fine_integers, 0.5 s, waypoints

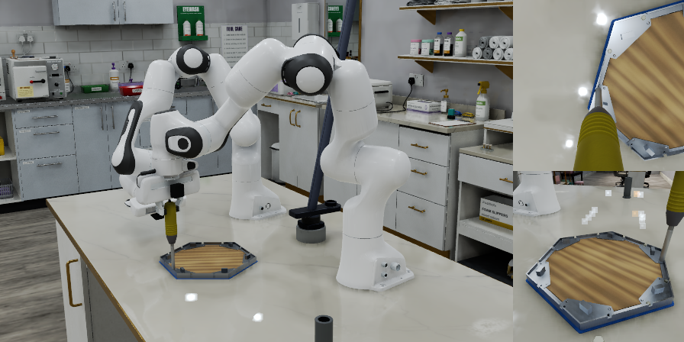R 429 -213 106, -21 94 -26, 98 21 0, 2. L 511 46 197, 0 0 -100, -96 -27 0, 34. Camera 1062 1658 707, -45 -86 -23, -89 46 -2
42895,-21259,10552,-12143,-15150,-9364,166,51137,4632,19723,-24977,19032,-52,3359

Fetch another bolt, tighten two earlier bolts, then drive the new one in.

42890,-21250,10550,-12139,-15147,-9364,28,51045,4709,20040,-24997,19058,-129,2711
